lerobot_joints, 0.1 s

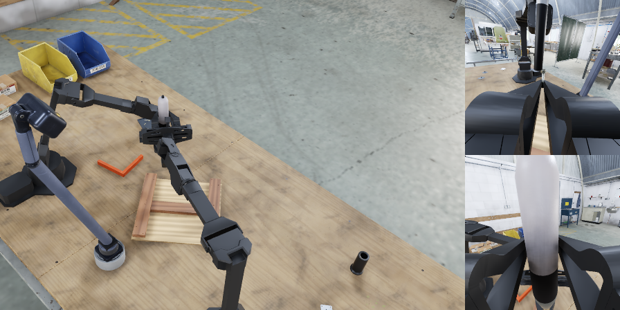R joints 72 2 85 -76 17 -105, 287 49 444, 57 82 -1, 82 -57 2, 32. L joints 37 19 91 84 89 70, 283 47 269, -61 -79 -10, -79 61 0, 2. Camera -453 -778 1339, 59 43 -69, 66 -74 10
{"right_j1.pos": 72.4, "right_j2.pos": 1.7, "right_j3.pos": 84.5, "right_j4.pos": -76.5, "right_j5.pos": 17.3, "right_j6.pos": -105.4, "right_grip.pos": 49, "left_j1.pos": 37.1, "left_j2.pos": 18.9, "left_j3.pos": 91.2, "left_j4.pos": 84.4, "left_j5.pos": 88.7, "left_j6.pos": 70.1, "left_grip.pos": 3}

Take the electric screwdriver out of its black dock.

{"right_j1.pos": 72.6, "right_j2.pos": 2.6, "right_j3.pos": 84.2, "right_j4.pos": -77.4, "right_j5.pos": 19.5, "right_j6.pos": -104.4, "right_grip.pos": 34, "left_j1.pos": 37.1, "left_j2.pos": 17.9, "left_j3.pos": 92.4, "left_j4.pos": 85.1, "left_j5.pos": 87.5, "left_j6.pos": 69.6, "left_grip.pos": 0}
